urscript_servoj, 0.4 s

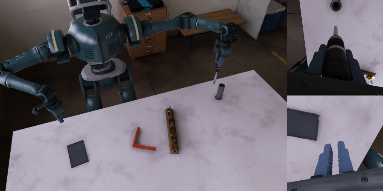R joints 72 77 -84 129 -100 83 -68, 333 -301 172, 0 1 -100, -86 -50 -1, 12. L joints 52 90 -37 77 -92 106 -113, 344 621 318, -1 -3 -100, 98 -17 0, 33. Torso joints 429. Base. Camera 1198 -37 1123, -67 16 -72, 29 96 -5
servoj([1.2531, 1.3464, -1.4665, 2.2562, -1.7538, 1.4527, -1.1795]) # right
rq_move(228) # right
servoj([0.9146, 1.5746, -0.6458, 1.3383, -1.5991, 1.8497, -1.9808]) # left
rq_move(179) # left
set_torso([0.429])
set_base([0.000, 0.000, 0.0000])

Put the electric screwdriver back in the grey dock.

servoj([1.2526, 1.3479, -1.4669, 2.2568, -1.7542, 1.4516, -1.1804]) # right
servoj([0.9226, 1.4897, -0.6257, 1.0707, -1.7383, 1.8206, -2.0386]) # left
rq_move(255) # left
set_base([0.000, 0.000, -0.0001])
